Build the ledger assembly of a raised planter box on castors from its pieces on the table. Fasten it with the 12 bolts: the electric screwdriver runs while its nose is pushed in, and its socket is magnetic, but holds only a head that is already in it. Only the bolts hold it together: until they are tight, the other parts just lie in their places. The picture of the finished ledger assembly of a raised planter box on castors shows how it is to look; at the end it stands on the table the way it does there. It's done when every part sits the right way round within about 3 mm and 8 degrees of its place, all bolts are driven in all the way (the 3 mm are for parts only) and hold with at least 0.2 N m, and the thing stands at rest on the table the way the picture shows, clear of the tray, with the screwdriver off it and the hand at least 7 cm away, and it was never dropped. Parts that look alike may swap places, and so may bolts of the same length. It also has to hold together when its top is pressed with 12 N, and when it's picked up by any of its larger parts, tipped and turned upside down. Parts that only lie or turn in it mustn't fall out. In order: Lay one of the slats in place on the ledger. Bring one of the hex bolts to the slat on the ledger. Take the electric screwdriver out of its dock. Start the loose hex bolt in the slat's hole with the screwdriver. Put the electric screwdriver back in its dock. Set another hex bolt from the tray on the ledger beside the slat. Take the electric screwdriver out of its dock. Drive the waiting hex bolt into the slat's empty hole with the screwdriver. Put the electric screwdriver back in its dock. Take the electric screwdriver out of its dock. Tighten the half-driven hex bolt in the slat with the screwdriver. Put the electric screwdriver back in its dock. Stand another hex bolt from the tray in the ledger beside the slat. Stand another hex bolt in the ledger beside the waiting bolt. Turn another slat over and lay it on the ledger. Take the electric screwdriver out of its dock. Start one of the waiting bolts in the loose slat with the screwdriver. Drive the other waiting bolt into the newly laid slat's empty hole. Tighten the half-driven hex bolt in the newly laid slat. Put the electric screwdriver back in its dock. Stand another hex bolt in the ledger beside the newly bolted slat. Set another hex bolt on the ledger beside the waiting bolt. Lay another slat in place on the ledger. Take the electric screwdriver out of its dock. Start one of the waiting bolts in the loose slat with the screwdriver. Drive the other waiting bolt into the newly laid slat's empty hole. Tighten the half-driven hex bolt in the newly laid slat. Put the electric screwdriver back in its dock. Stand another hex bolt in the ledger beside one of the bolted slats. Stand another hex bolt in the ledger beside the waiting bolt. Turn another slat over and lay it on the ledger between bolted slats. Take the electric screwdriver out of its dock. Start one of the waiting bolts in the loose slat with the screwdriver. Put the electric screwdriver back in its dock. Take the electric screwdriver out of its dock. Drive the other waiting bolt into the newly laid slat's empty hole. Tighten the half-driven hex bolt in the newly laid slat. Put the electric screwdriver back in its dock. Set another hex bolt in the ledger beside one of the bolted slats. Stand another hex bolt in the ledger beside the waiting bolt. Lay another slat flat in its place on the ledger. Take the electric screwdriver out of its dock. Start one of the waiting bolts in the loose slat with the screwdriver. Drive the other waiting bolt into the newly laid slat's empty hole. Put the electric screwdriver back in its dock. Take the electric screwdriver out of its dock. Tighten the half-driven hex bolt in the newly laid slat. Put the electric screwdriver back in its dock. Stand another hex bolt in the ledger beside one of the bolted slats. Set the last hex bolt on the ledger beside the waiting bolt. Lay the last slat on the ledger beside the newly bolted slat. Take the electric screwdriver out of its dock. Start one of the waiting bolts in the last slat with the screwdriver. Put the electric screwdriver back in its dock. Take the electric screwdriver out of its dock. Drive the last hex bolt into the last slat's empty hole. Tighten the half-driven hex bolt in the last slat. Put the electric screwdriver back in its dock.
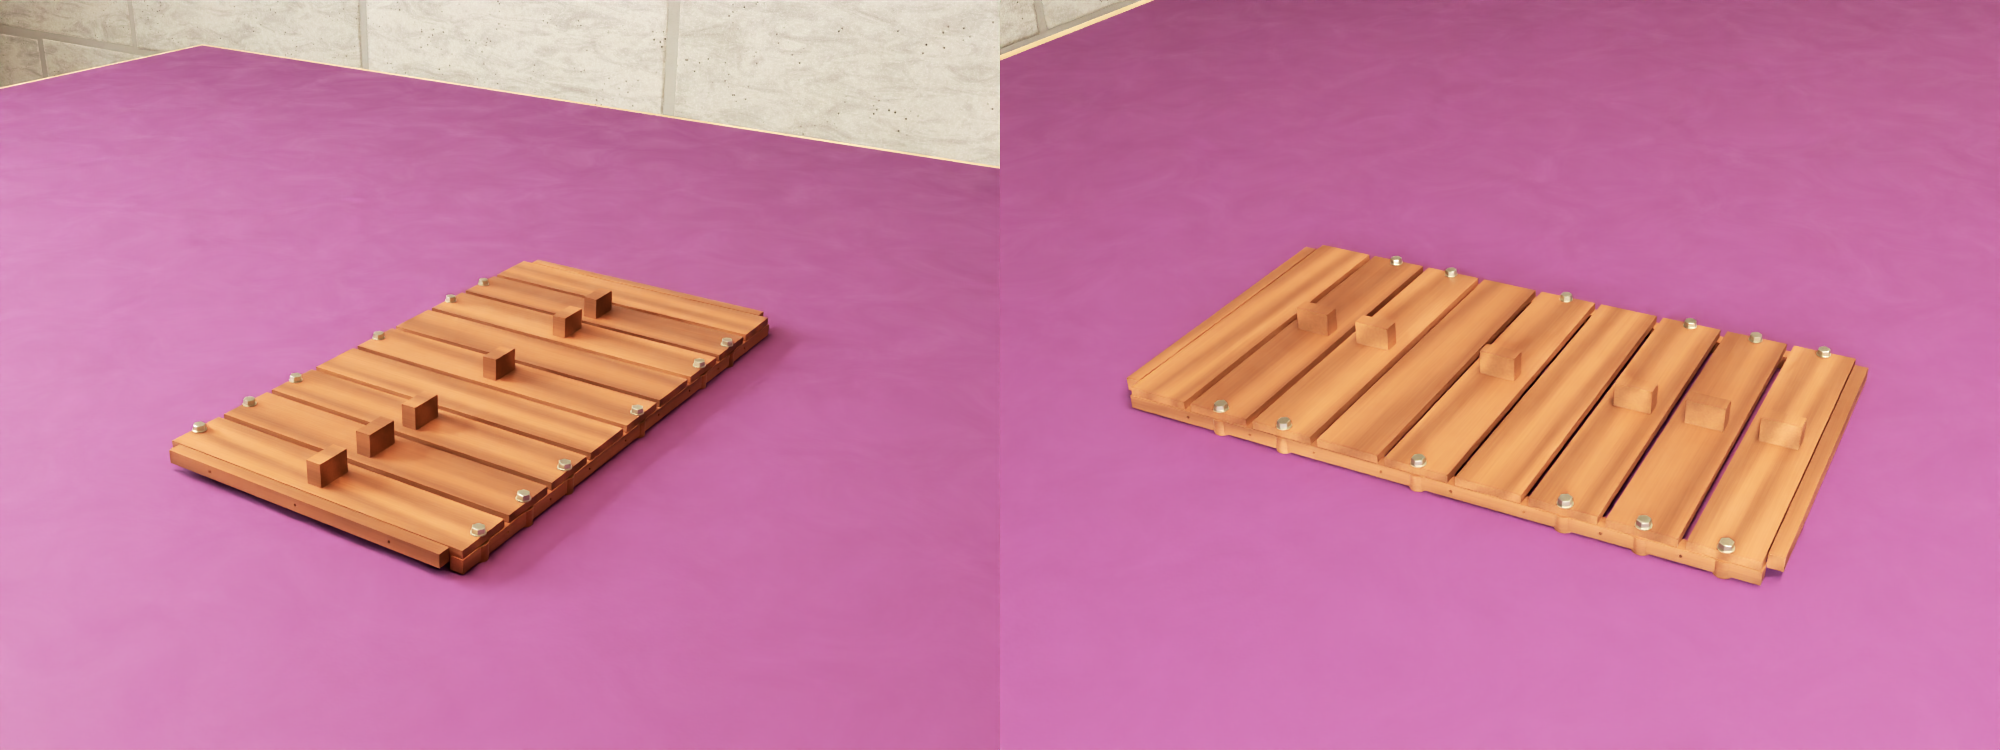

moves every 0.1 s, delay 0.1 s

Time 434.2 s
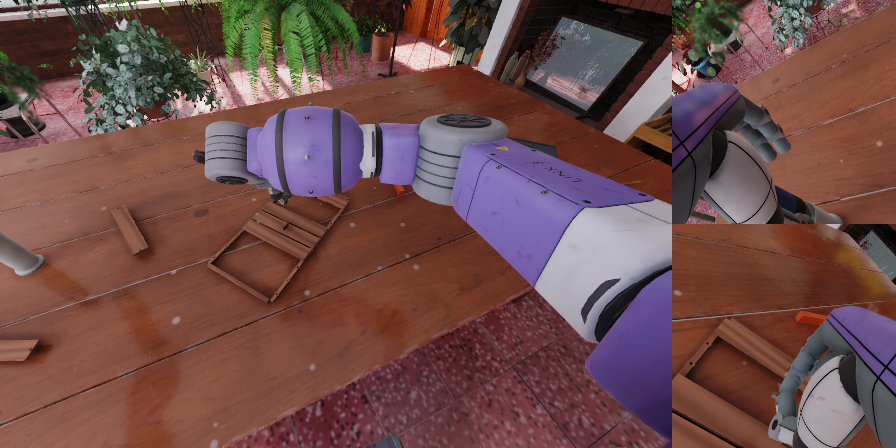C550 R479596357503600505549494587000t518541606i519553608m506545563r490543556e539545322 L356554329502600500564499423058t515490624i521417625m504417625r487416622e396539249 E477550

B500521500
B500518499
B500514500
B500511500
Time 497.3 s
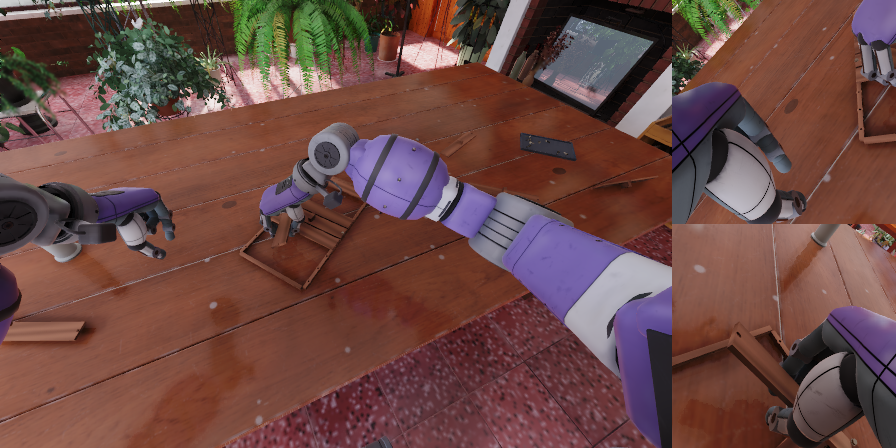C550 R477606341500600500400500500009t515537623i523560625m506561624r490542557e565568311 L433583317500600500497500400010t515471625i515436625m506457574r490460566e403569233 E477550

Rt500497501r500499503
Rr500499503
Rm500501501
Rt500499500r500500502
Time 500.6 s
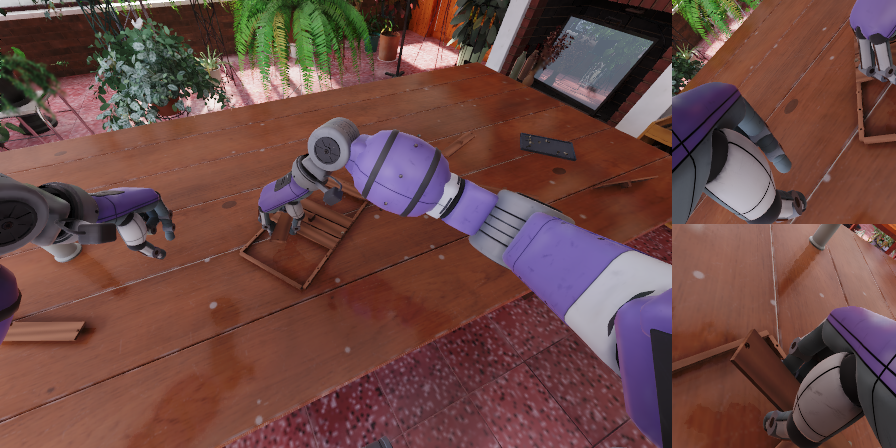C550 R477603341500600499400500500014t515533624i524562625m506562625r490541564e565567311 L433583317500600500497500400010t515471625i515436625m506457574r490460566e403569233 E477550

Rt500501500
Rt500498500i500501500m500501500r500500501
Rt500499500i499500500
Rt500498500i500502500
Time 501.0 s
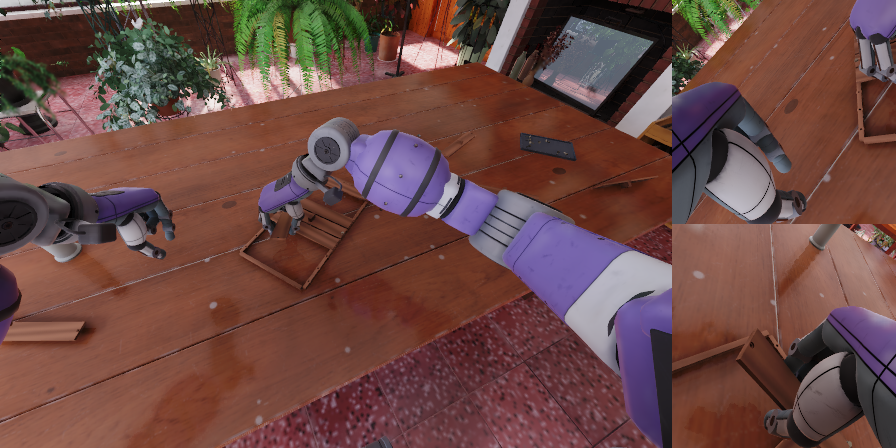C550 R477603341500600499400500500012t515534624i524561625m506561625r490541562e565567311 L433583317500600500497500400010t515471625i515436625m506457574r490460566e403569233 E477550

Rr500500501
hold
hold
Rr500500501
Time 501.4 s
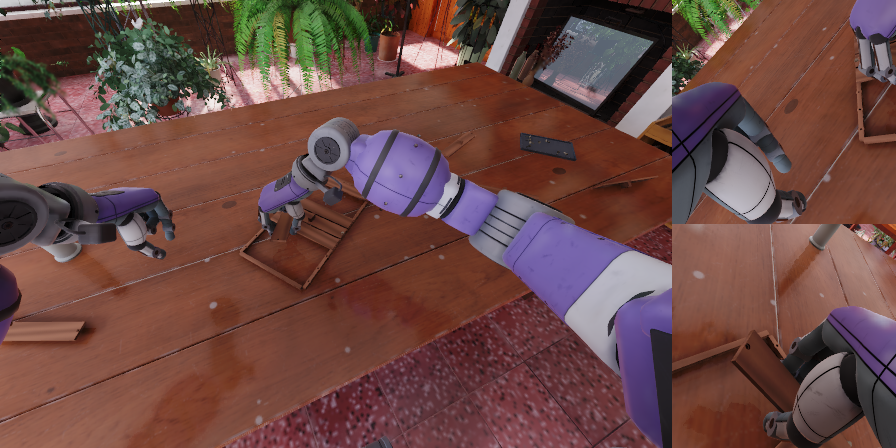C550 R477603341500600499400500500016t515532624i524563625m506562625r490541564e565567311 L433583317500600500497500400010t515471625i515436625m506457574r490460566e403569233 E477550

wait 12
Rr500500499
hold
hold
hold
hold
hold
hold
R500502499
R500504499
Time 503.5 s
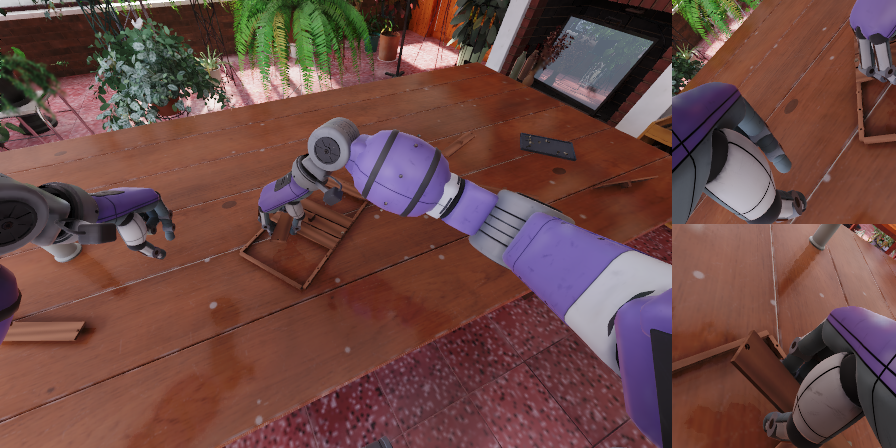C550 R477603341500600499400500500016t515532624i524563625m506562625r490541564e565567311 L433583317500600500497500400010t515471625i515436625m506457574r490460566e403569233 E477550

R500506499
R499506499
R499505498
R499505498
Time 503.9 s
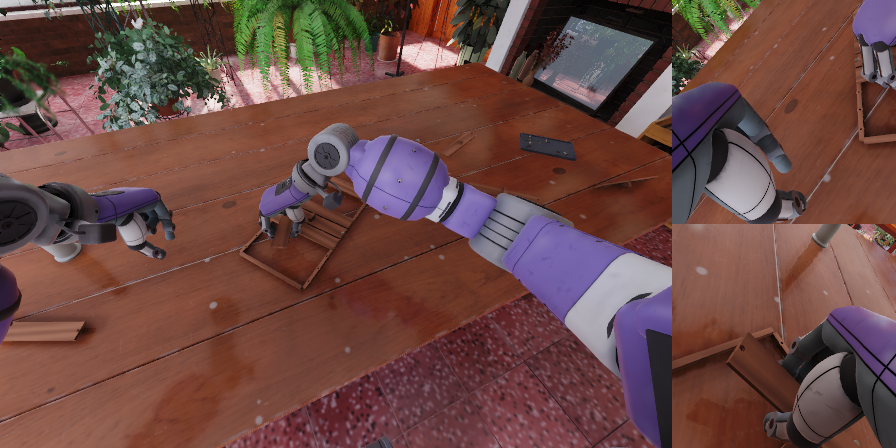C550 R476606340500600499400500500016t515532624i524563625m506562625r490541564e565568310 L433583317500600500497500400010t515471625i515436625m506457574r490460566e403569233 E477550

R500505498
R501505498
R501505499
R500505500
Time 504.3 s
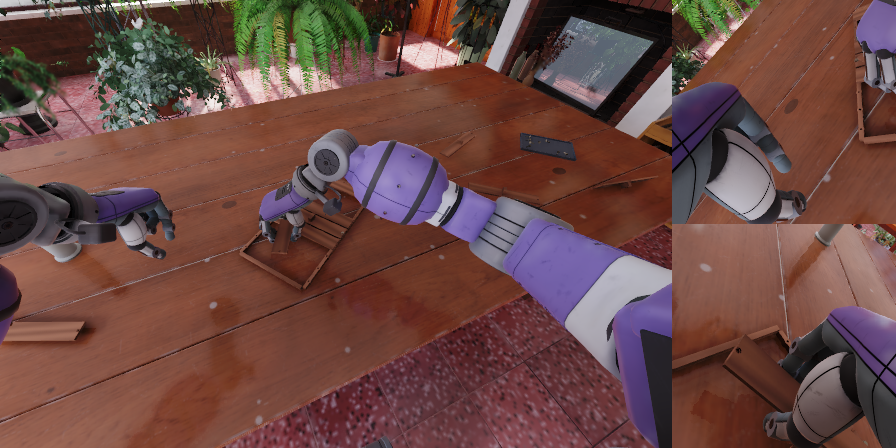C550 R476608339500600499400500500016t515532624i524563625m506562625r490541564e566569310 L433583317500600500497500400010t515471625i515436625m506457574r490460566e403569233 E477550

R499505499
R500505498
R500506498
R500506499
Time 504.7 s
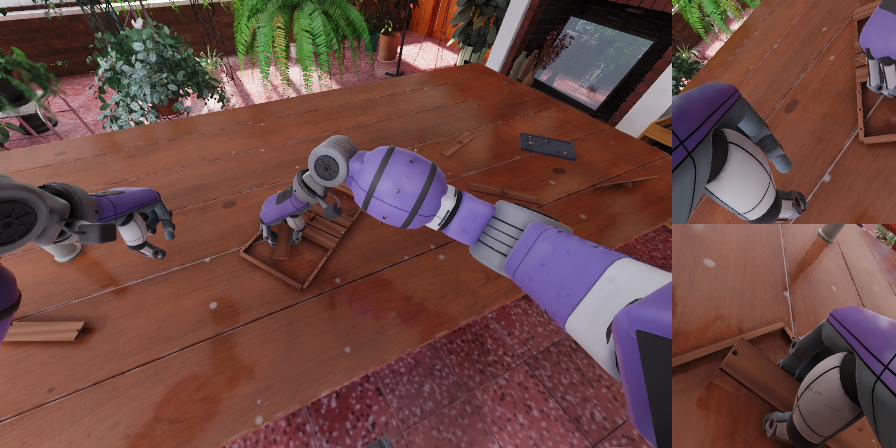C550 R476610339500600499400500500016t515532624i524563625m506562625r490541564e566570309 L433583317500600500497500400010t515471625i515436625m506457574r490460566e403569233 E477550

R499506500
R500506501
R500504500
R500500500t500501500i500499500
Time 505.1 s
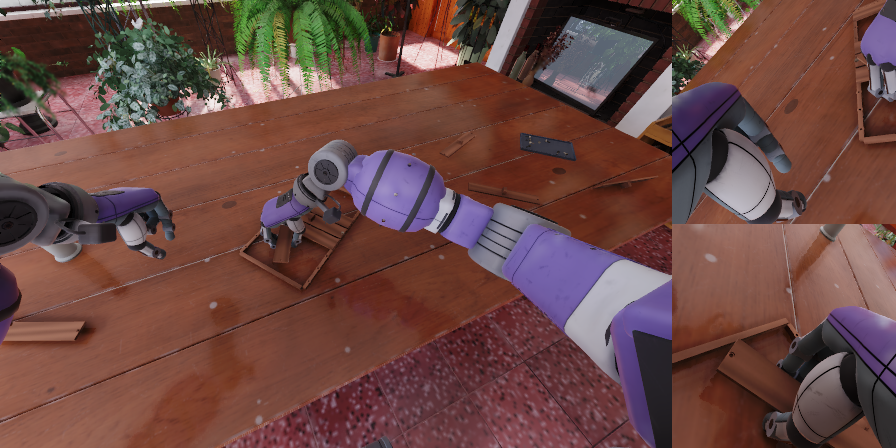C550 R476612339500600500400500500016t515532624i524563625m506562625r490541564e565570309 L433583317500600500497500400010t515471625i515436625m506457574r490460566e403569233 E477550

hold
R500500500r500500499
Rt500503500i500497500m500499500
hold
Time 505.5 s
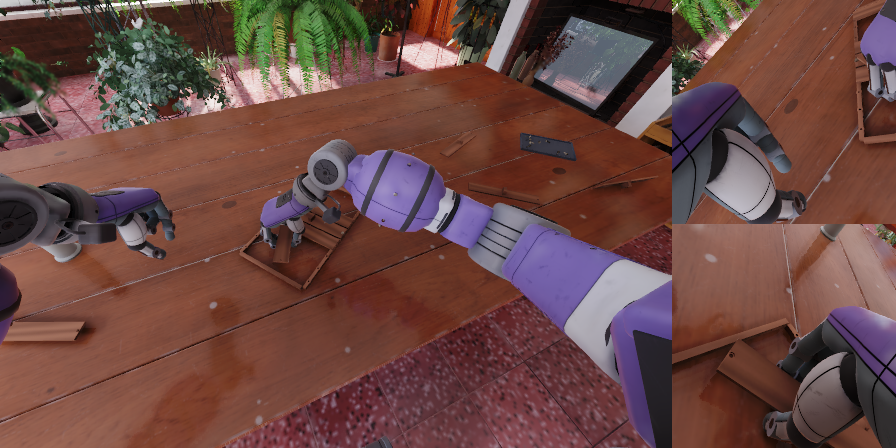C550 R476612339500600499400500500015t515532624i524562625m506562625r490541563e565570308 L433583317500600500497500400010t515471625i515436625m506457574r490460566e403569233 E477550

hold
Rt500500499i500502500m500501500
Rt500499500
R501499500t500497500i500503500m500502500r500500501
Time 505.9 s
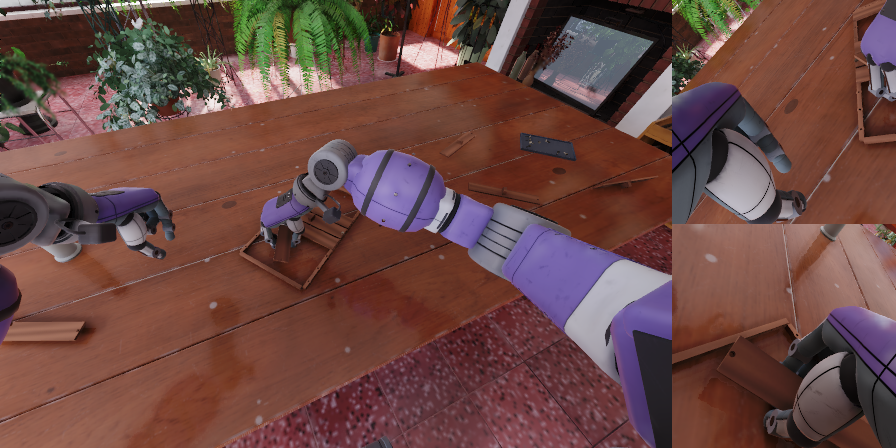C550 R476612339500600499400500500013t515534624i524561625m506562625r490541563e565570308 L433583317500600500497500400010t515471625i515436625m506457574r490460566e403569233 E477550

Rt500494500i500505500m500504500r500500503
Rt500494500i500505500m500505500
hold
hold
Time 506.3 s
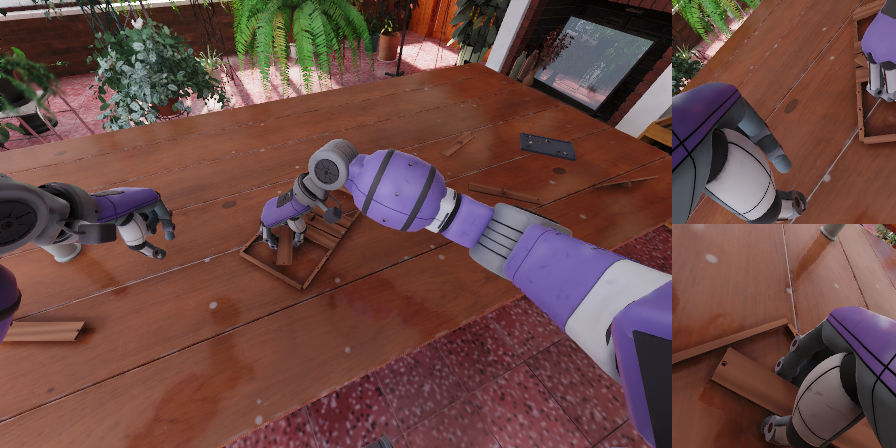C550 R476612339500600499400500500022t515528624i524566625m506566625r490541565e566570308 L433583317500600500497500400010t515471625i515436625m506457574r490460566e403569233 E477550

Rt500497500i500502500m500502500
hold
Rt500496500i500504500m500503500
hold
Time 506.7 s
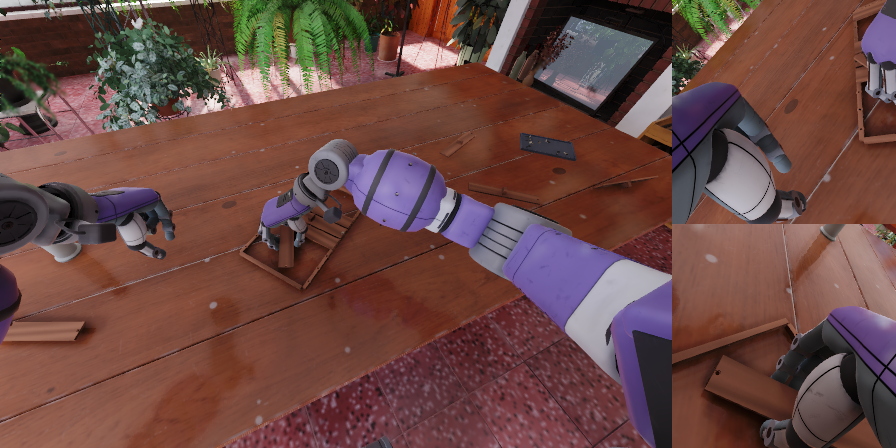C550 R476612339500600499400500500029t515525624i524569625m506569625r490541566e566570308 L433583317500600500497500400010t515471625i515436625m506457574r490460566e403569233 E477550

Rt500495500i500505500m500505500
hold
hold
hold
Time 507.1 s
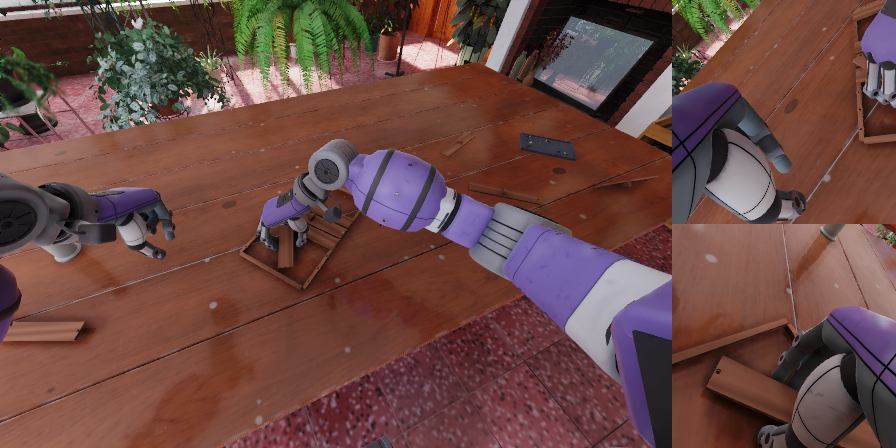C550 R476612339500600499400500500039t515520624i524574625m506574625r490541566e566570308 L433583317500600500497500400010t515471625i515436625m506457574r490460566e403569233 E477550

Rt500496500i500503500m500503500
hold
hold
hold
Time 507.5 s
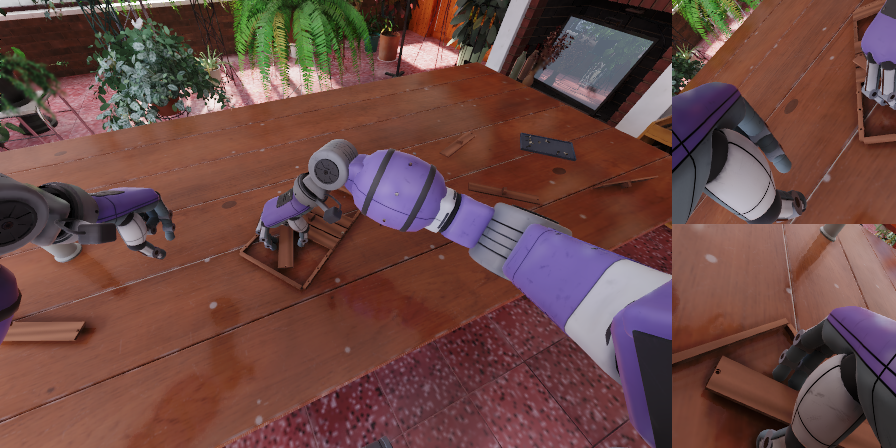C550 R476612339500600499400500500045t515516624i524577625m506577625r490541566e566570308 L433583317500600500497500400010t515471625i515436625m506457574r490460566e403569233 E477550

R500499500
R500498500
R500497500
R500497500
hold
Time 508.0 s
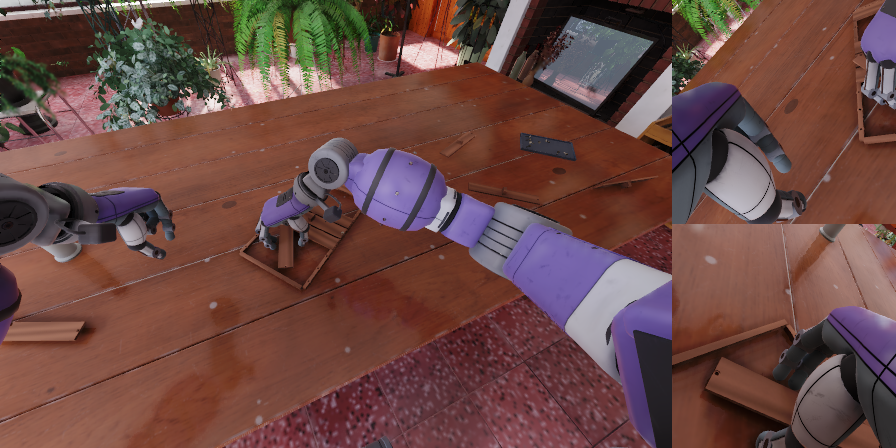C550 R476611339500600499400500500046t515516624i524577625m506577625r490541566e566570309 L433583317500600500497500400010t515471625i515436625m506457574r490460566e403569233 E477550

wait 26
Rt500501500
R500500501501499500500t500503500i499499500m500499500
R499500504502497500500t501508500i499497500m500497500r500500498
R499500506503496500500t501512499i499494500m500495500r500500497
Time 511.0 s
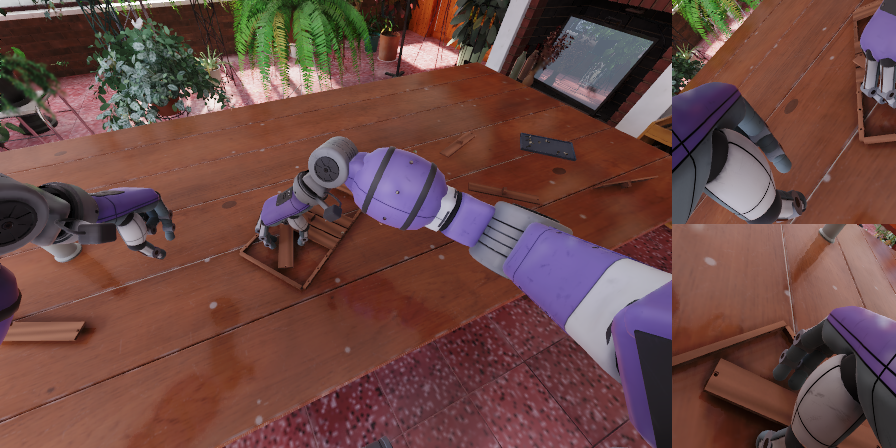C550 R476610339500600500400500499045t515517624i524577625m506577625r490541566e566570309 L433583317500600500497500400010t515471625i515436625m506457574r490460566e403569233 E477550

R500499506503495500500t501512498i500493499m500494499r500500497
R500499507503495501500t499496500i501500500m500500501r500499502
R499500507502496501500t499492501
R499500505502497500500t499491502i500504501r500500503
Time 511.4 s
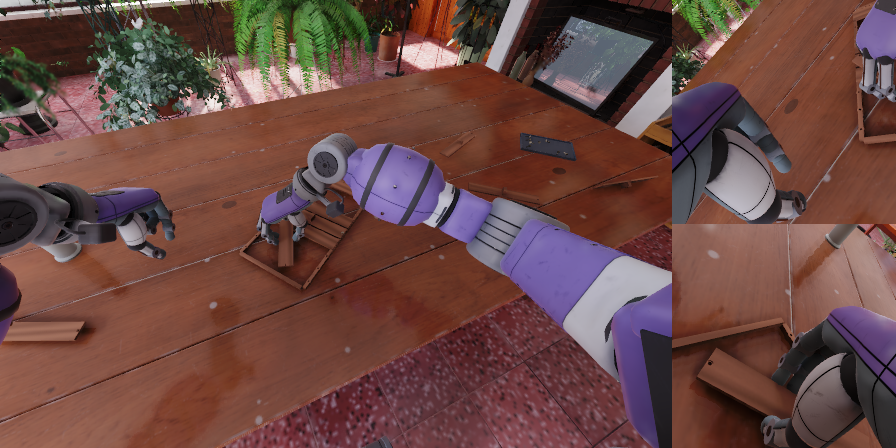C550 R476610342500600504400500493030t516527623i523571625m506572625r490540563e565569310 L433583317500600500497500400010t515471625i515436625m506457574r490460566e403569233 E477550

Rt500496501i500502500m500501500
hold
Rt499501500i500499500m500499500
R500501500t499503499m500498499
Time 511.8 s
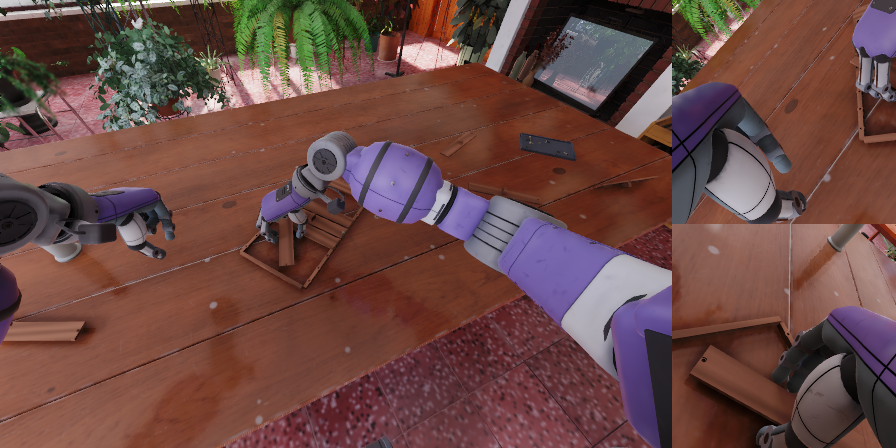C550 R476610343500600506401500490040t516520624i524575625m506574625r490540566e564569310 L433583317500600500497500400010t515471625i515436625m506457574r490460566e403569233 E477550

Rt500508499i500497500m500496499r500500498
Rt500512498i499495499m500495498r500500497
Rt501513498i499494499m500494499r500500497
Rt501510498i499494499m500494499r500500497
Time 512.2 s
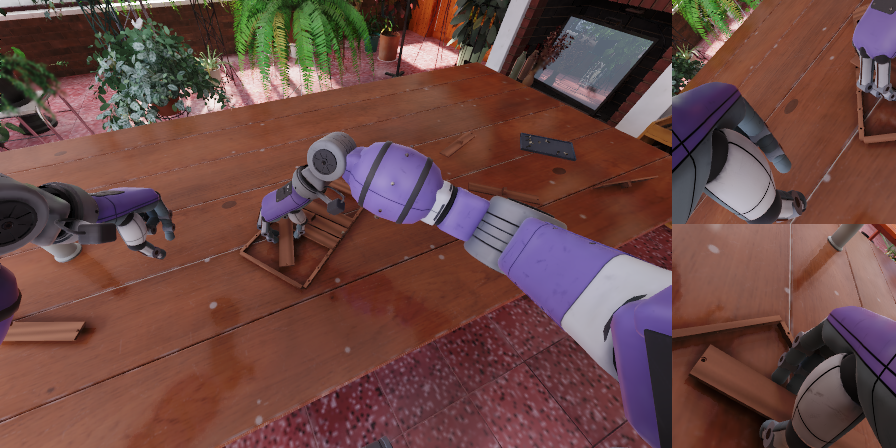C550 R476610343500600506400500490029t515527624i524572625m506571624r490540565e564569310 L433583317500600500497500400010t515471625i515436625m506457574r490460566e403569233 E477550

Rt500509498i500494499m500493499r500500497
Rt500510497i500494499r500500497
Rt500511497i500494499m499493498r500500497
Rr500501497
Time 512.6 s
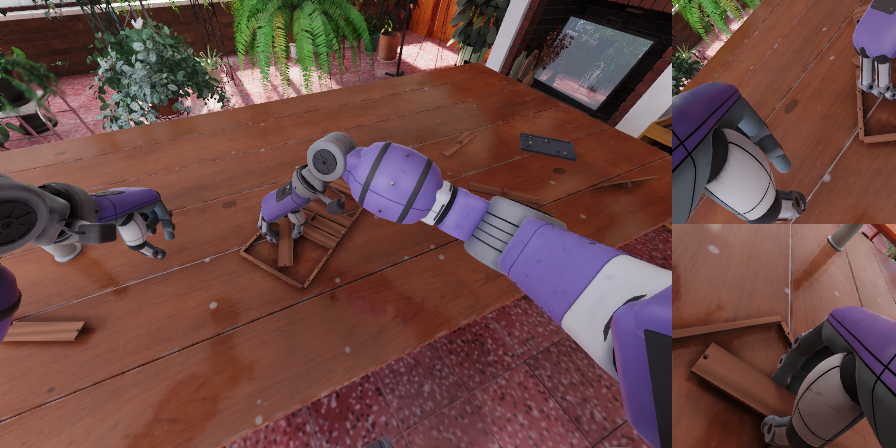C550 R476610343500600506401500490026t516528624i523570625m507569625r490540561e564569310 L433583317500600500497500400010t515471625i515436625m506457574r490460566e403569233 E477550

hold
Rr500501498
Rr500501498
hold
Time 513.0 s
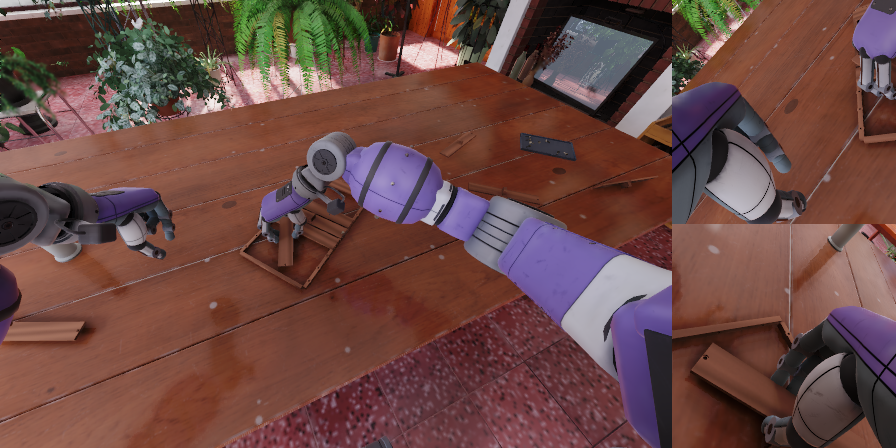C550 R476610343500600506401500490026t515528624i524569625m506569625r490542557e564569310 L433583317500600500497500400010t515471625i515436625m506457574r490460566e403569233 E477550

Rr500501499
hold
hold
Rm500493498
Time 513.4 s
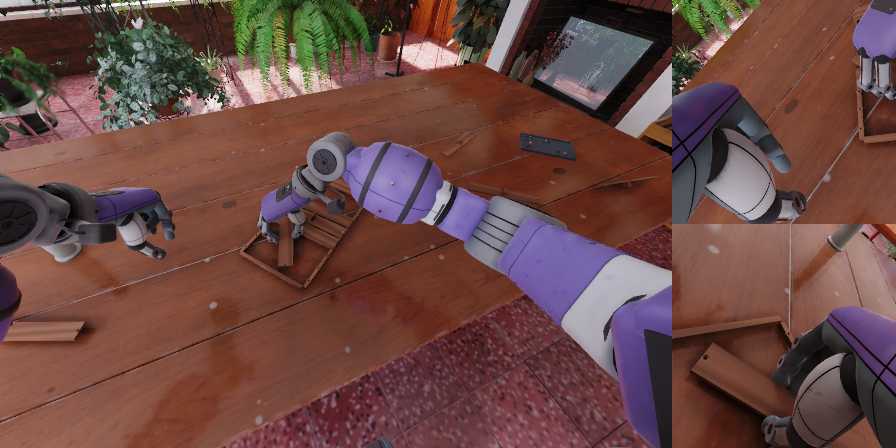C550 R476610343500600506401500490026t515528624i524569625m506569625r490543556e564569310 L433583317500600500497500400010t515471625i515436625m506457574r490460566e403569233 E477550

hold
R500497500
R500494501
R500490501
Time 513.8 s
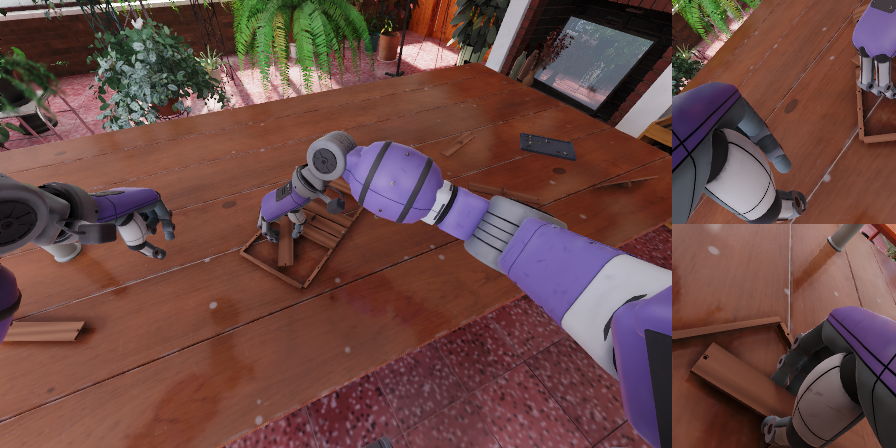C550 R476610343500600506401500490026t515528624i524569625m506569625r490543556e564569310 L433583317500600500497500400010t515471625i515436625m506457574r490460566e403569233 E477550

R501487500
R501485500t501511497i499494499
R500485500i500497500m500497500
R500500500t500503500i500497500
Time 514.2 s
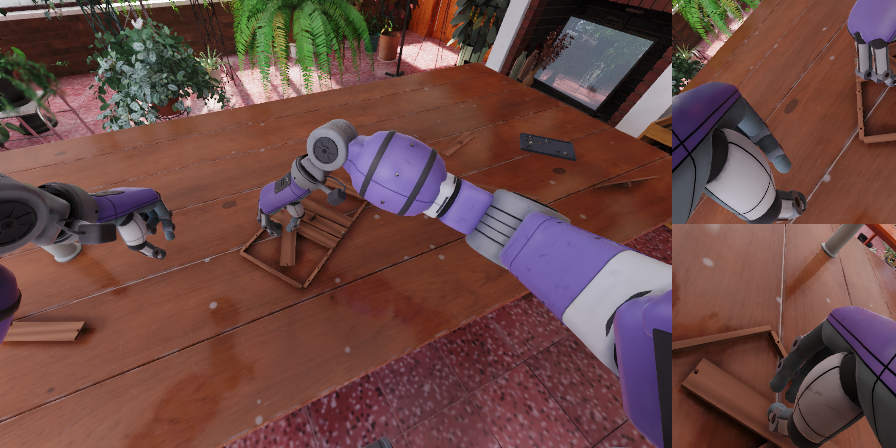C550 R476604343499600506401500490008t516539621i523563624m506562623r490543556e564567311 L433583317500600500497500400010t515471625i515436625m506457574r490460566e403569233 E477550

Rt500502500m500498500
Rt500503500i500497500m500497500
Rt500503500
Ri500497500m500497500
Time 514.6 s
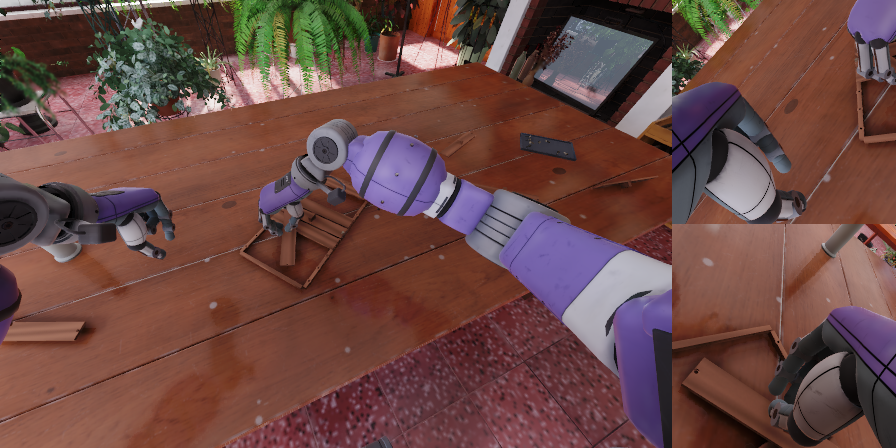C550 R476605343500600506401500490002t516542621i523560624m506559623r490543556e564567311 L433583317500600500497500400010t515471625i515436625m506457574r490460566e403569233 E477550

Rt499487504i501504501m500505502r500499502
Rr500498507
hold
Rr500499506
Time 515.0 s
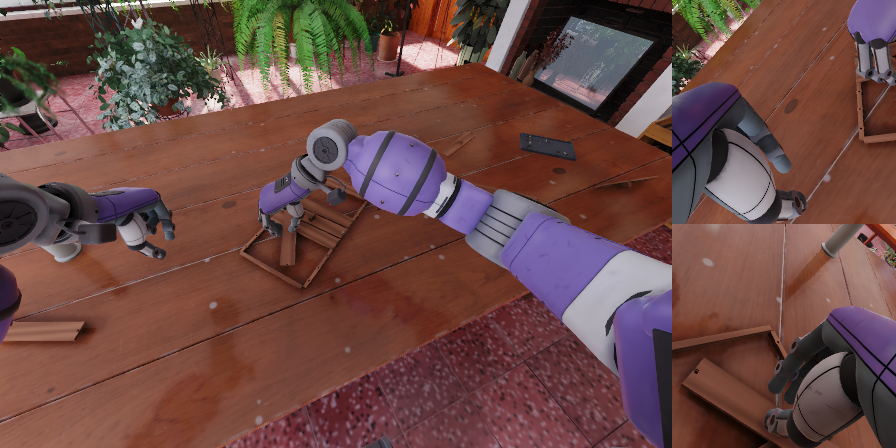C550 R476605343499600506401500490015t515532624i524563625m506563625r490541560e564567311 L433583317500600500497500400010t515471625i515436625m506457574r490460566e403569233 E477550

Rr500499504
hold
Rr500500502
hold
hold
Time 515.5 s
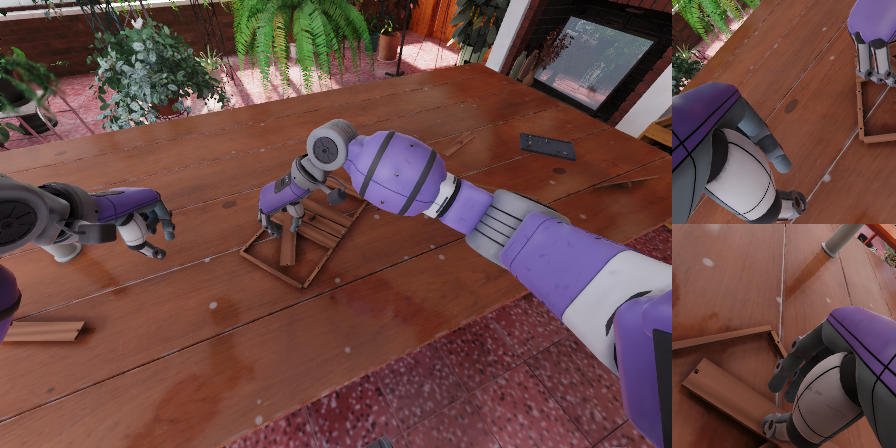C550 R476605343500600506401500490018t515530625i524563625m506563625r490540566e564567311 L433583317500600500497500400010t515471625i515436625m506457574r490460566e403569233 E477550

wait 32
Rt500497500i500503500m500503500
R502500499500502501500t500492500i500509500m500509500
R504501498500503502500t500498500i500502500m500502500
R504504499499502502500t500494500i500505500m500505500
R502506500499501501500t500494500i500505500m500505500
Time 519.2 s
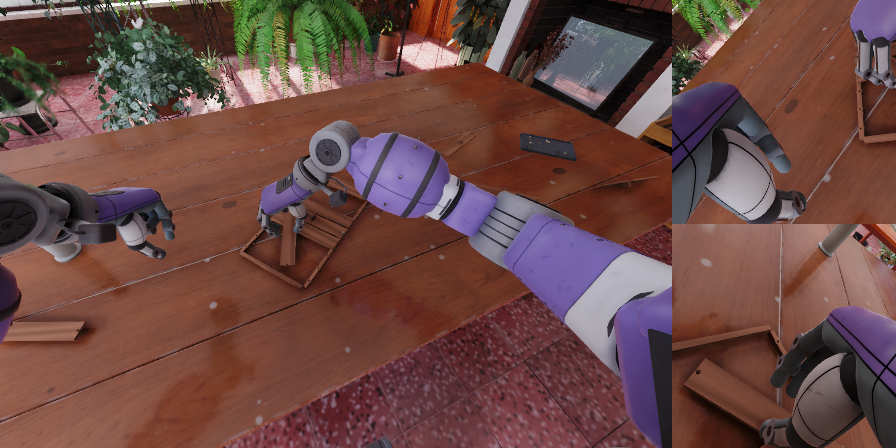C550 R477605343499600506400499492028t515525625i524569625m506569625r490540566e566568310 L433583317500600500497500400010t515471625i515436625m506457574r490460566e403569233 E477550

R500508500500501501500
R500509500
R500509499
R499508499
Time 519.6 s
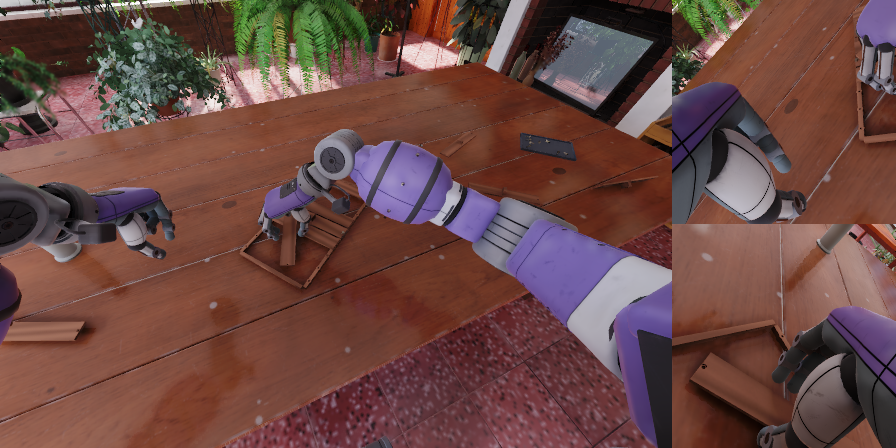C550 R477608343497600506400497494039t515520625i524574625m506574625r490540566e567569309 L433583317500600500497500400010t515471625i515436625m506457574r490460566e403569233 E477550

R500507499
Rt500503500i500498500m500498500
Rt501506500i499499500m500499500r500500499
Rt502509499i499497500m500497499r500500497
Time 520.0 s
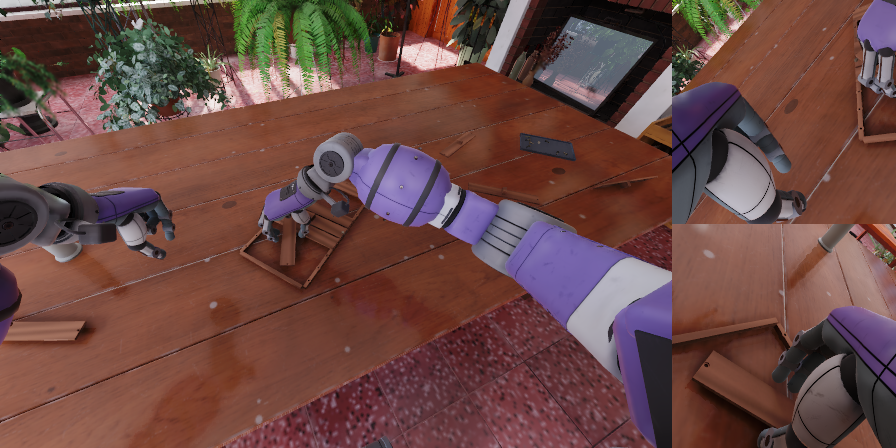C550 R477609343497600506400497494040t514519624i524574625m506574625r490540566e566569309 L433583317500600500497500400010t515471625i515436625m506457574r490460566e403569234 E477550

R500506500t501510499
Rt501508499i500499500r500500497
Rt501505499i500498500m500498500r500500497
Rt500504499i500498500m500497500
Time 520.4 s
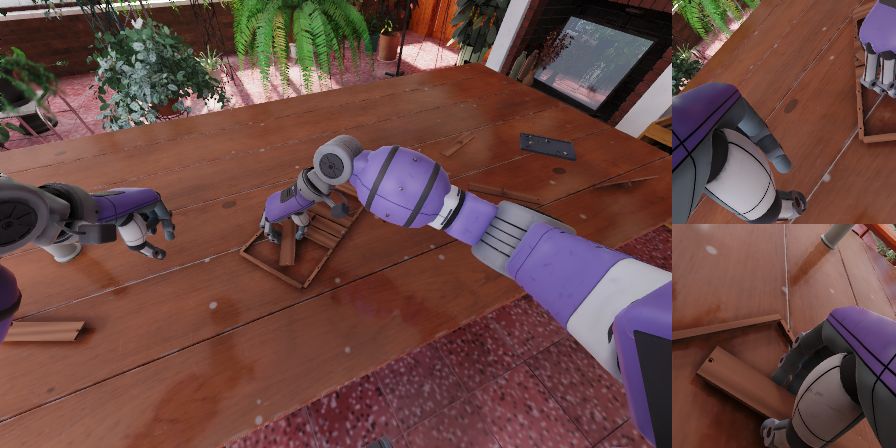C550 R477611342497600506400498494029t515527624i523571625m506571624r490540563e567570309 L433583317500600500497500400010t515471625i515436625m506457574r490460566e403569233 E477550

Rr500500497
Ri500497500
Rr500501498
R500500500t500504500m500497500r500501498
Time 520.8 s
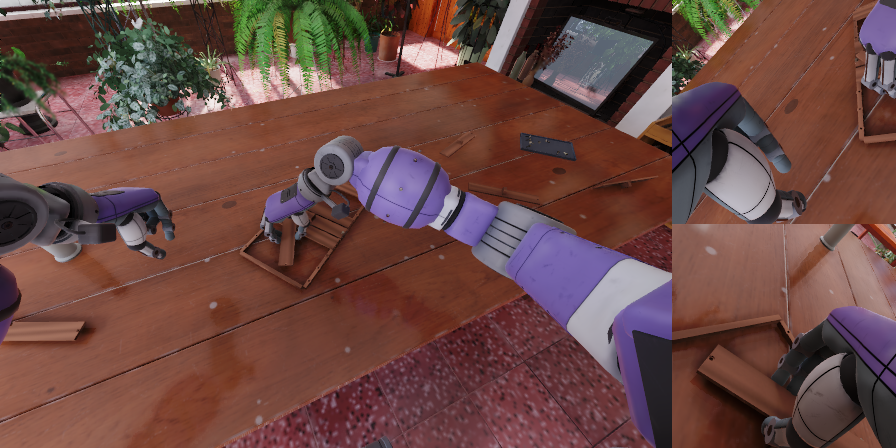C550 R477611342497600506400497494027t515528623i523571625m506570625r490540560e567570309 L433583317500600500497500400010t515471625i515436625m506457574r490460566e403569233 E477550

hold
Rt501505499i500497499r500501499
Rt501506499m500496499
Ri500497499
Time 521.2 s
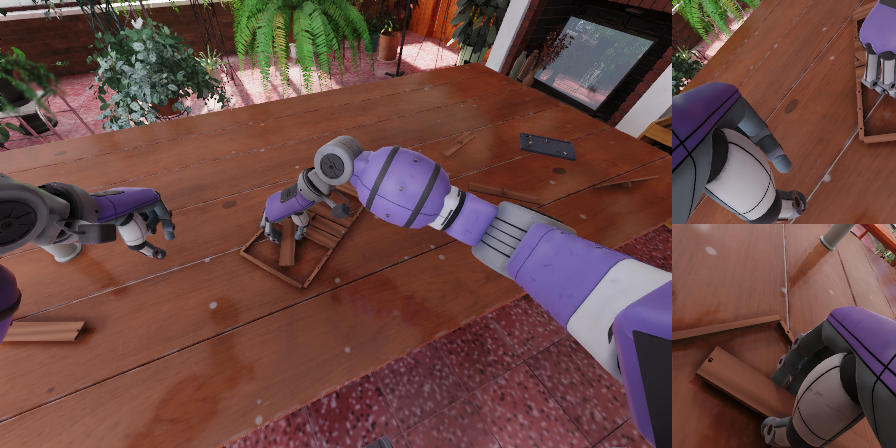C550 R477610342497600506400497494027t515528624i523570625m506570625r490542558e567570309 L433583317500600500497500400010t515471625i515436625m506457574r490460566e403569233 E477550

hold
hold
hold
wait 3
R500499500
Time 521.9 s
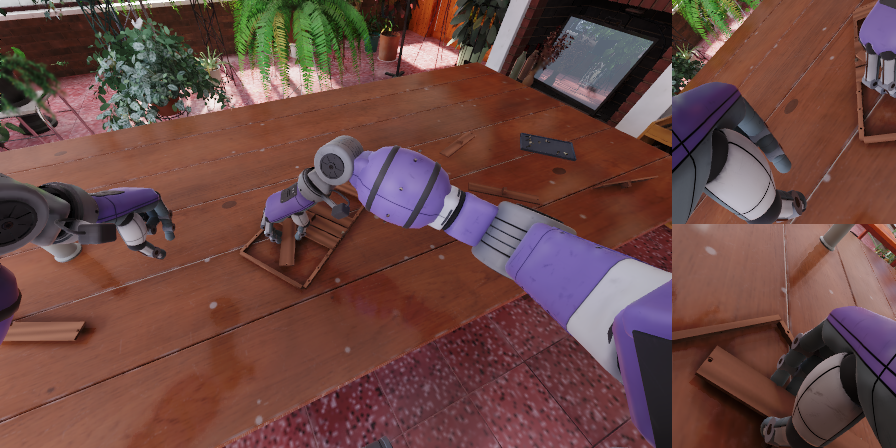C550 R477610342497600506400497494027t515527624i524569625m506569625r490542558e567570309 L433583317500600500497500400010t515471625i515436625m506457574r490460566e403569233 E477550

R501498500
hold
R500498501
R500497500
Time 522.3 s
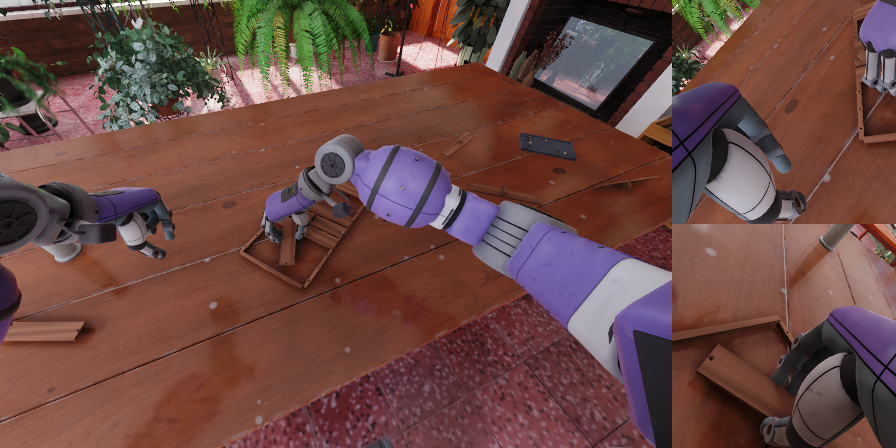C550 R477610342497600506400497494027t515527624i524569625m506569625r490542558e567570309 L433583317500600500497500400010t515471625i515436625m506457574r490460566e403569233 E477550

R500497500
hold
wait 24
Rt500507498
R500499500
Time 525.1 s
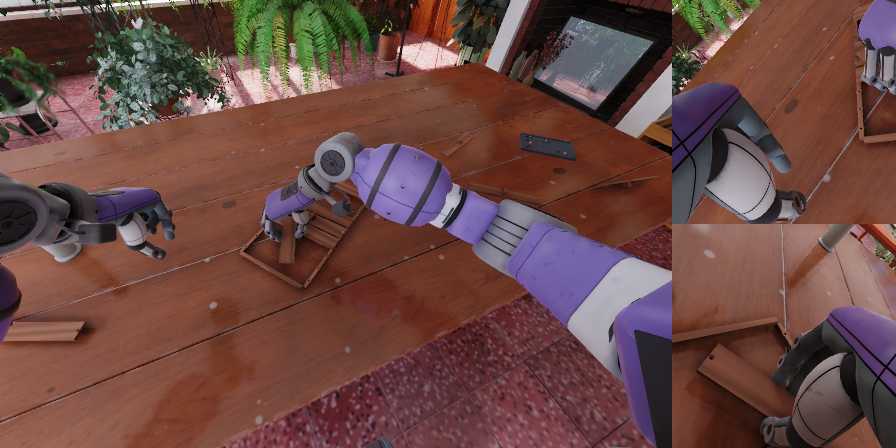C550 R477609342497600506400497494027t515527624i524569625m506569625r490542558e567569309 L433583317500600500497500400010t515471625i515436625m506457574r490460566e403569233 E477550

R500495500
R500490500
R501488500
R501488500
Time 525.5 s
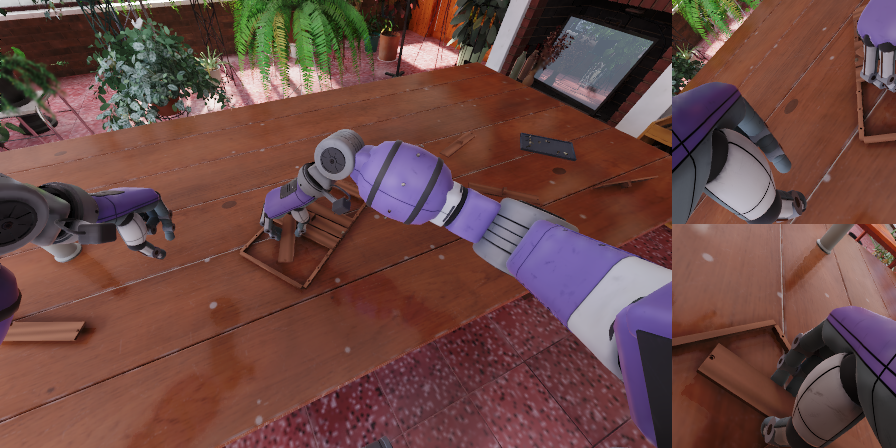C550 R477607342497600506400497494027t515528624i524569625m506569625r490542558e567569309 L433583317500600500497500400010t515471625i515436625m506457574r490460566e403569233 E477550

R500488500
R500490501499500499500
R500494501
hold
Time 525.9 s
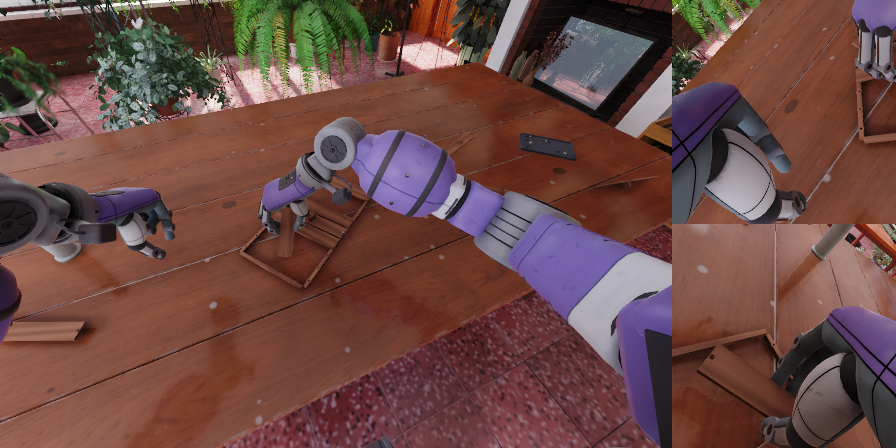C550 R478602342497600505400498494026t515528624i524569625m506569625r490542558e567567311 L433583317500600500497500400010t515471625i515436625m506457574r490460566e403569233 E477550

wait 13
Rt501506499
hold
hold
hold
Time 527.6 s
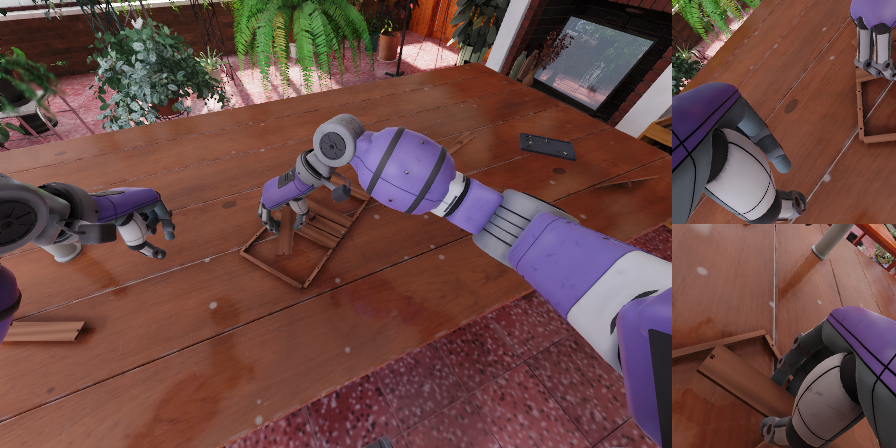C550 R478602343498600505400498494027t516527624i524569625m506569625r490542558e567567311 L433583317500600500497500400010t515471625i515436625m506457574r490460566e403569233 E477550

hold
hold
hold
hold
Rt500507499
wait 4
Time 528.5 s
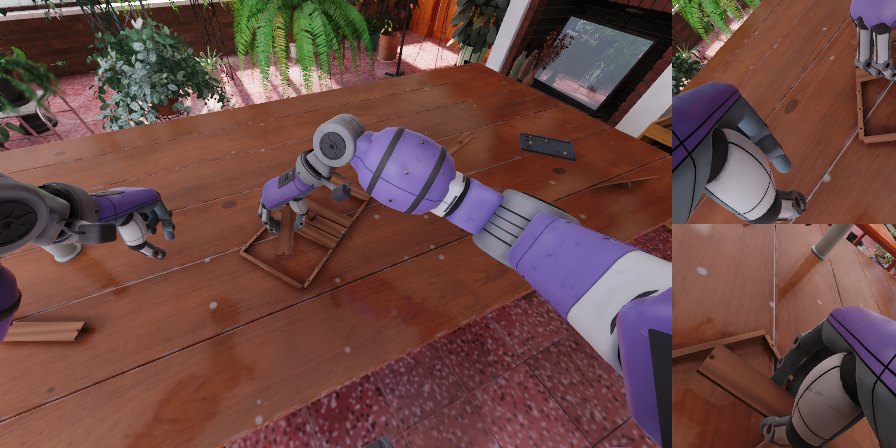C550 R478602343498600505400498494027t516528624i524569625m506569625r490542558e567567311 L433583317500600500497500400010t515471625i515436625m506457574r490460566e403569233 E477550

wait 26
Rt499507498
hold
hold
R500495500t501507498m500496498 L500497500
R500485500 L501490501499499499500
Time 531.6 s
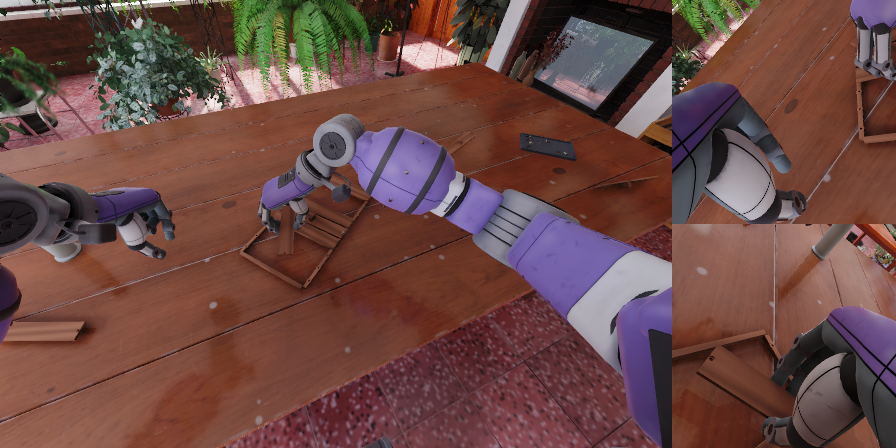C550 R478602343498600505400498494026t515528624i524569625m506569625r490542558e567567311 L433583317500600500497500400010t515471625i515436625m506457574r490460566e403569233 E477550

R502480500499501502500 L503487506497497496500
R503482500495505506500m500496499 L505491513494494492500
R504487500491508510500 L507496518492492489500
R505490498489509511500 L509498520492491488500
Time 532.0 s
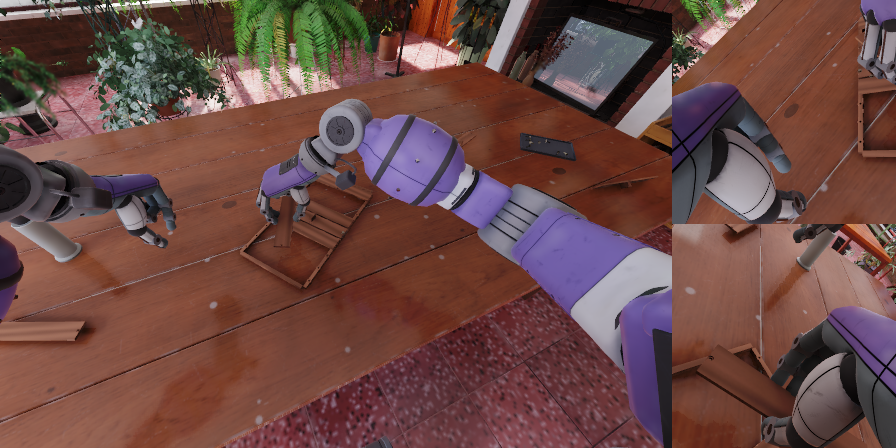C550 R478594343492600500400492499026t515528624i524569625m506569625r490542558e568565312 L435579321508599494503494400010t515471625i515436625m506457574r490460566e404567239 E477550

R505491498490510511500 L510499520492491487500t500501500i500499500
R505492498490510512500 L510499520491491487500
R505492498490510512500 L509499520491491488500
R505492498489510512500 L509500519491490488500
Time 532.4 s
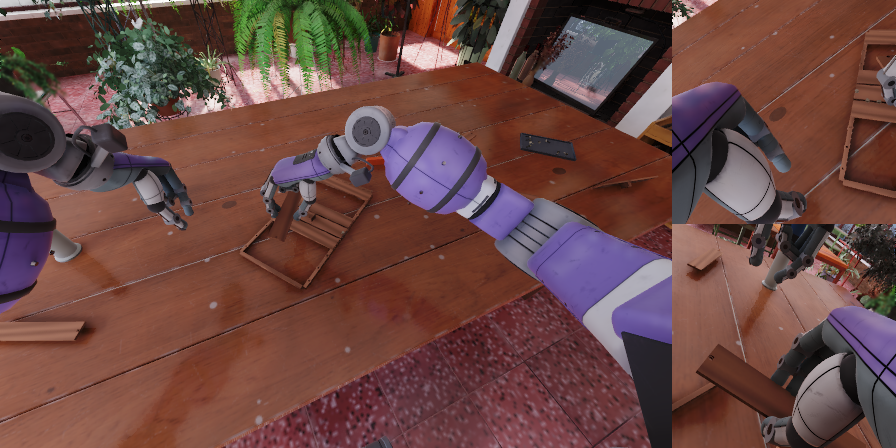C550 R480590341474596488404476515026t515528624i524569625m506569625r490542558e574568307 L440578329529594484514479403011t515471625i515435625m506457574r490460566e410566250 E477550

R505492498489510511500 L509500518492490487500
R505492498489510511500 L509499517492491487500
R504492498490510512500 L509498516491491488500
R504492498490510512500 L510500513491491488500
